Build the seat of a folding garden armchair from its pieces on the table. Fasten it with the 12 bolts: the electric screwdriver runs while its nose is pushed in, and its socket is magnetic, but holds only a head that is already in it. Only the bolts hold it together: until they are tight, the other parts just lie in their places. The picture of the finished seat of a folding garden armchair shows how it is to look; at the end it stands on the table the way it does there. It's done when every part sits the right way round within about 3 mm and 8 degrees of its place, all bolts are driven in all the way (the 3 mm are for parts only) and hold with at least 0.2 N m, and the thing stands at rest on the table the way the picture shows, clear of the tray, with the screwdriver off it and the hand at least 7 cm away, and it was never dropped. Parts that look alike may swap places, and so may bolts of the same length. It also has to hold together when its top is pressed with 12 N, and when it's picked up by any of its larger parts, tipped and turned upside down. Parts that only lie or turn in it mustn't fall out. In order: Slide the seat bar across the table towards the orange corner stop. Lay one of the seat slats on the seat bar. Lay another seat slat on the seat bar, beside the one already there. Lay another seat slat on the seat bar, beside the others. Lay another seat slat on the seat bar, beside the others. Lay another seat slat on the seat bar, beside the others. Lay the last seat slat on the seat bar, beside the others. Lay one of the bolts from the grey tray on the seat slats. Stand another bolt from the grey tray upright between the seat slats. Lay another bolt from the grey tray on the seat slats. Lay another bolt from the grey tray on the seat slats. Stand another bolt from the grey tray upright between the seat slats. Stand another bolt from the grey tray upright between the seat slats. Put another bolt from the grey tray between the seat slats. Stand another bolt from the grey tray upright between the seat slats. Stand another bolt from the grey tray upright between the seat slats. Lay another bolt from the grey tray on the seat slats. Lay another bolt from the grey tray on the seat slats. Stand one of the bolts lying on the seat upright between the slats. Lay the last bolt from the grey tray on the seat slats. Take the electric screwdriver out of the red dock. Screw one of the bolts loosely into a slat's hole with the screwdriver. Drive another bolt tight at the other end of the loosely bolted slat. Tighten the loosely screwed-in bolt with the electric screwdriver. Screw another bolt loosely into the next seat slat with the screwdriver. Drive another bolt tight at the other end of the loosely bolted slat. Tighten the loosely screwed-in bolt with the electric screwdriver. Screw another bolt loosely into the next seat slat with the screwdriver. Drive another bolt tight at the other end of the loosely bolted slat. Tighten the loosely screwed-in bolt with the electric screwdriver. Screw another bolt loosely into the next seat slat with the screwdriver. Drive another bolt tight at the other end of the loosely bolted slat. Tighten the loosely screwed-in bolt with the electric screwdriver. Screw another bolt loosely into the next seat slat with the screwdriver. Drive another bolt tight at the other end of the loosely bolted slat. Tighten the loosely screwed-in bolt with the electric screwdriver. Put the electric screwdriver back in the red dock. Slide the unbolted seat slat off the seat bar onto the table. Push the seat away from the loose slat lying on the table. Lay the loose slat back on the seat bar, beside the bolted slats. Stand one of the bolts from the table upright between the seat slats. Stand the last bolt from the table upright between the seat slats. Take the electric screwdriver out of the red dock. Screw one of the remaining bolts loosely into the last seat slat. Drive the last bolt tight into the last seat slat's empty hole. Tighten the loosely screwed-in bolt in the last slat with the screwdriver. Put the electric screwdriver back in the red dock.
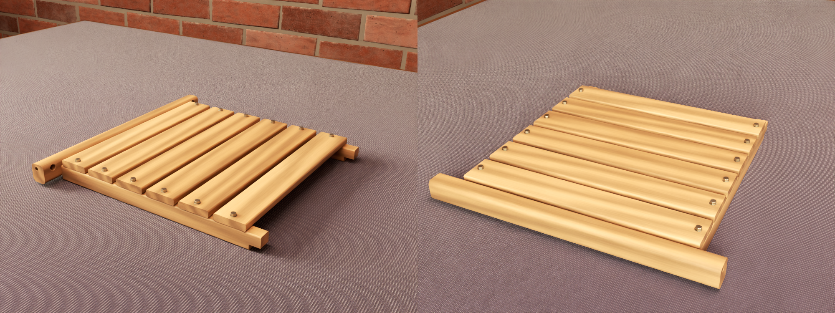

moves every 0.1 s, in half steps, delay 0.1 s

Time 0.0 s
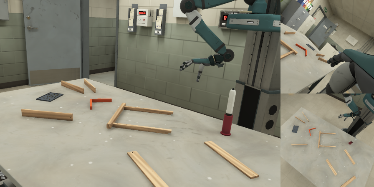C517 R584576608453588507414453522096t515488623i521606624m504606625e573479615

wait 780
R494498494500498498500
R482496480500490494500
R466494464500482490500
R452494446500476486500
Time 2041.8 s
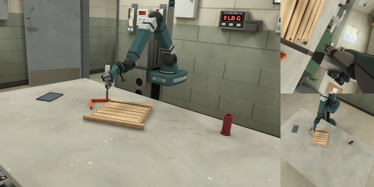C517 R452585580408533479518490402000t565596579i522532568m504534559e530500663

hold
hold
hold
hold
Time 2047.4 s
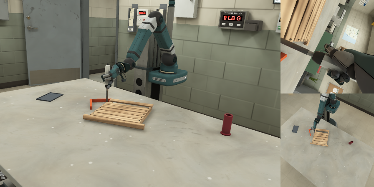C517 R452585580408533479518490402000t565596579i522532568m504534559e530500663

hold
hold
hold
hold
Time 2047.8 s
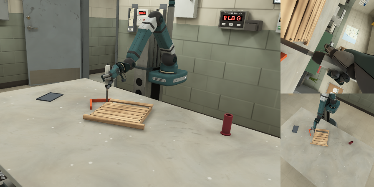C517 R452585580408533479518490402000t565596579i522532568m504534559e530500663

hold
hold
hold
hold
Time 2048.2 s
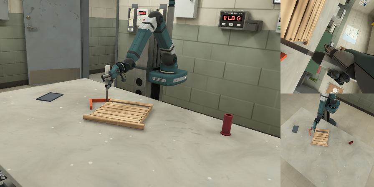C517 R452585580408533479518490402000t565596579i522532568m504534559e530500663

hold
hold
hold
hold
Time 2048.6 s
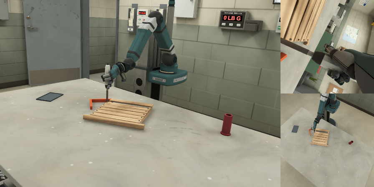C517 R452585580408533480518490402000t565596579i522532568m504534559e530500663

hold
hold
hold
hold
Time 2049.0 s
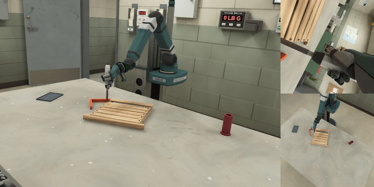C517 R452585580408533480518490402000t565596579i522532568m504534559e530500663

hold
hold
hold
hold
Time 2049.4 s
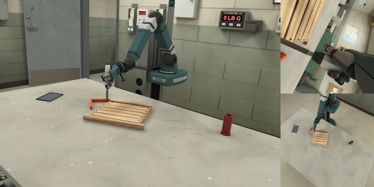C517 R452585580408533480518490402000t565596579i522532568m504534559e530500663

hold
hold
hold
hold
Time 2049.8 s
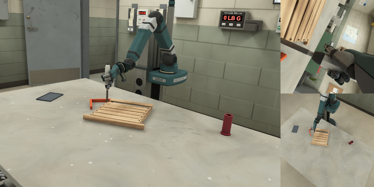C517 R452585580408533480518490402000t565596579i522532568m504534559e530500663

hold
hold
hold
hold
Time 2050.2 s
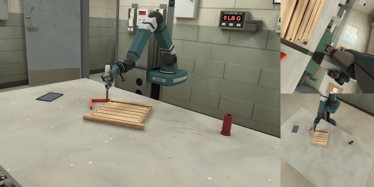C517 R452585580408533480518490402000t565596579i522532568m504534559e530500663

hold
hold
hold
hold
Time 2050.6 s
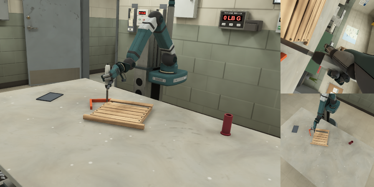C517 R452585580408533480518490402000t565596579i522532568m504534559e530500663

hold
hold
hold
hold
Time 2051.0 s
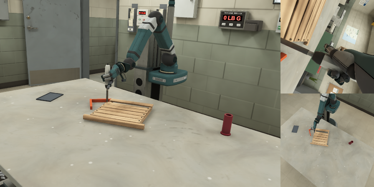C517 R452585580408533480518490402000t565596579i522532568m504534559e530500663

hold
hold
hold
hold
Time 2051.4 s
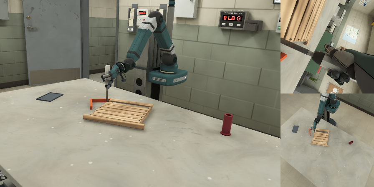C517 R452585580408533480518490402000t565596579i522532568m504534559e530500663

hold
hold
hold
hold
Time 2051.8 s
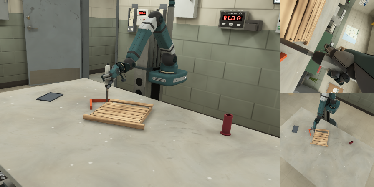C517 R452585580408533480518490402000t565596579i522532568m504534559e530500663

hold
hold
hold
hold
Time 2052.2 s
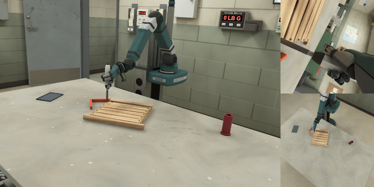C517 R452585580408533480518490402000t565596579i522532568m504534559e530500663

hold
hold
hold
hold
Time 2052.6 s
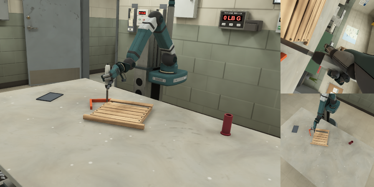C517 R452585580408533480518490402000t565596579i522532568m504534559e530500663

hold
hold
hold
hold
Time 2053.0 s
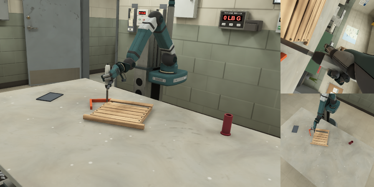C517 R452585580408533480518490402000t565596579i522532568m504534559e530500663

hold
hold
hold
hold
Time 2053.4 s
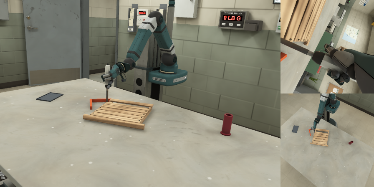C517 R452585580408533480518490402000t565596579i522532568m504534559e530500663

hold
hold
hold
hold
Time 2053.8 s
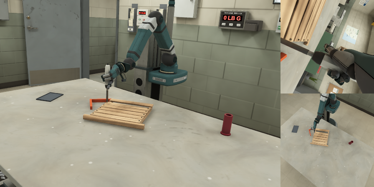C517 R452585580408533480518490402000t565596579i522532568m504534559e530500663

hold
hold
hold
hold
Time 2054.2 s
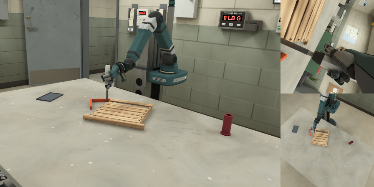C517 R452585580408533480518490402000t565596579i522532568m504534559e530500663

hold
hold
hold
hold
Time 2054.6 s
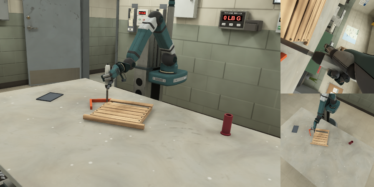C517 R452585580408533480518490402000t565596579i522532568m504534559e530500663

hold
hold
hold
hold
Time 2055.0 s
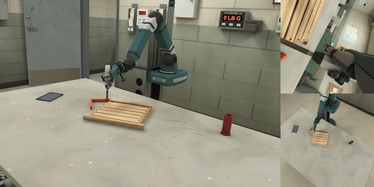C517 R452585580408533480518490402000t565596579i522532568m504534559e530500663

hold
hold
hold
hold
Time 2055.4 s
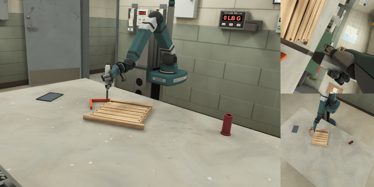C517 R452585580408533480518490402000t565596579i522532568m504534559e530500663

hold
hold
hold
hold
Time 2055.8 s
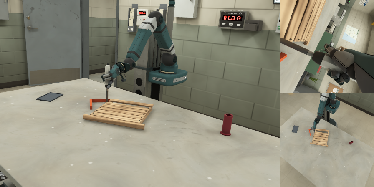C517 R452585580408533480518490402000t565596579i522532568m504534559e530500663

hold
hold
hold
hold
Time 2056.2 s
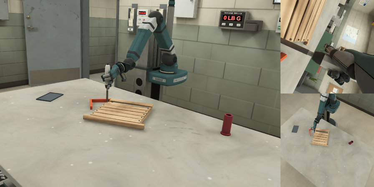C517 R452585580408533480518490402000t565596579i522532568m504534559e530500663

hold
hold
hold
hold
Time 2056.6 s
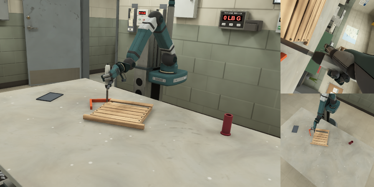C517 R452585580408533480518490402000t565596579i522532568m504534559e530500663

hold
hold
hold
hold
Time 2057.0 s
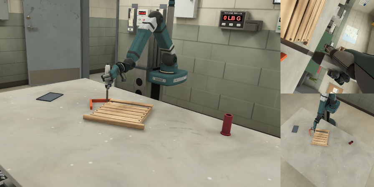C517 R452585580408533480518490402000t565596579i522532568m504534559e530500663

hold
hold
hold
hold
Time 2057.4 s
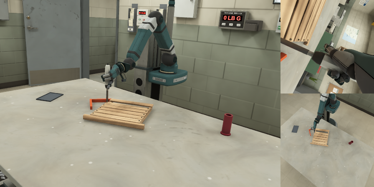C517 R452585580408533480518490402000t565596579i522532568m504534559e530500663

hold
hold
hold
hold
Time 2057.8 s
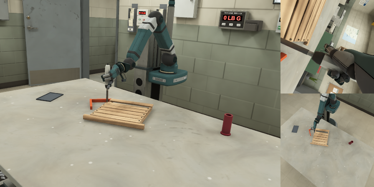C517 R452585580408533480518490402000t565596579i522532568m504534559e530500663

hold
hold
hold
hold
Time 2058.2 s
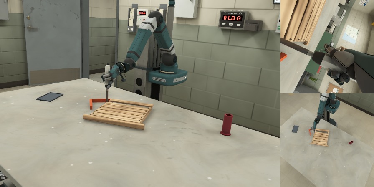C517 R452585580408533480518490402000t565596579i522532568m504534559e530500663

hold
hold
hold
hold
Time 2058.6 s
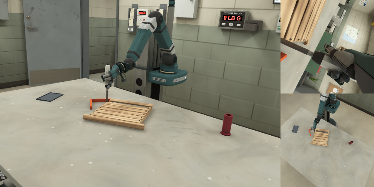C517 R452585580408533480518490402000t565596579i522532568m504534559e530500663

hold
hold
hold
hold
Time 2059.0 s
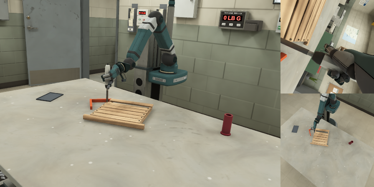C517 R452585580408533480518490402000t565596579i522532568m504534559e530500663

hold
hold
hold
hold
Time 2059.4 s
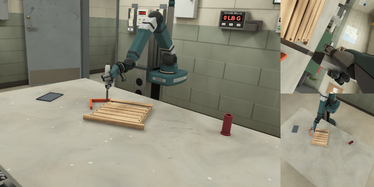C517 R452585580408533480518490402000t565596579i522532568m504534559e530500663

hold
hold
hold
R500502500
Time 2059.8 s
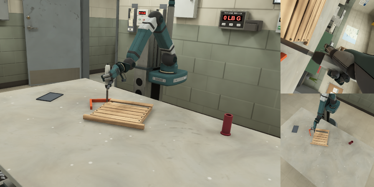C517 R452585580408533480518490402000t565596579i522532568m504534559e530500663

R500504500
R500506500
R500508500
hold
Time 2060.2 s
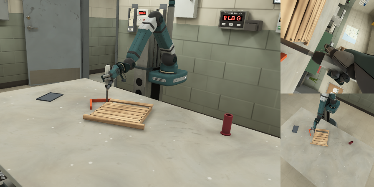C517 R452585580408533479518490402000t565596579i521532568m504534559e530500663

hold
R500508500
hold
hold
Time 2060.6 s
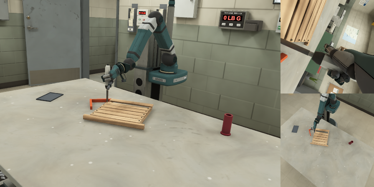C517 R452586580408534479518490402000t565596579i521532568m504534558e530500663

hold
R498508502
hold
hold
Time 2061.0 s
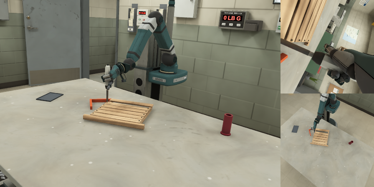C517 R452586580408534480518490402000t565596579i521532568m504534558e530500663

hold
R500508500
hold
hold
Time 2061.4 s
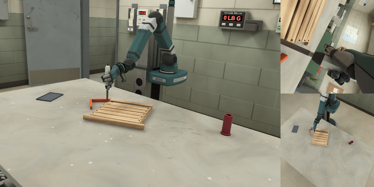C517 R452586580408534479518490402000t565596579i521532568m504534558e530500663

R498508502
hold
hold
hold
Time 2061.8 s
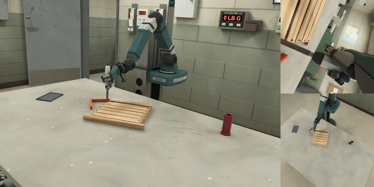C517 R452586580408534480518490402000t565596579i521532568m504534558e530500663

R498510500
hold
R500508500
hold
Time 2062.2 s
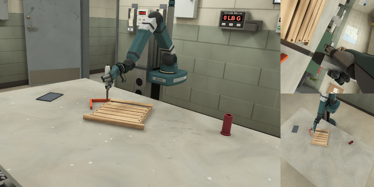C517 R452586580408534480518490402000t565596579i521532568m504534558e530500662

R498508502
hold
R498510502
hold
